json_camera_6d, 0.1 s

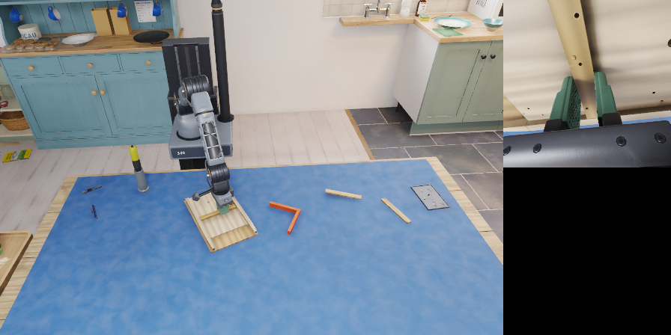R -117 168 1506, 4 79 62, -45 -54 71, 20. Base. Camera 1085, -3 -79 -61
{"arm": {"position": [-0.117, 0.168, 1.506], "rotation": [-0.893, 0.302, -0.333, -0.448, -0.539, 0.713], "gripper": 0.020}, "base": [0.000, 0.000, 0.000]}

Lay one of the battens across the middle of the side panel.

{"arm": {"position": [-0.115, 0.167, 1.506], "rotation": [-0.892, 0.303, -0.335, -0.450, -0.535, 0.715], "gripper": 0.000}, "base": [0.000, 0.000, -0.001]}
